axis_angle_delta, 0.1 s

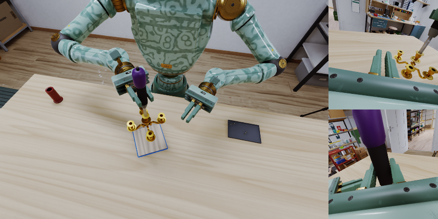R 549 12 312, 72 69 0, 69 -72 0, 29. L 522 146 216, 90 -42 -11, -42 -91 0, 9. Base. Camera 827 131 690, -56 -12 -82, -21 98 0

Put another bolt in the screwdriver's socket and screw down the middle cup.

right position: 0.1 0.0 -0.2; rotation: -0.63 0.77 0.00 0.1; gripper: 0.1
left position: 0.0 0.0 0.0; rotation: -0.22 -0.81 0.54 0.1; gripper: 1.0
base: 0.0 0.0 0.0
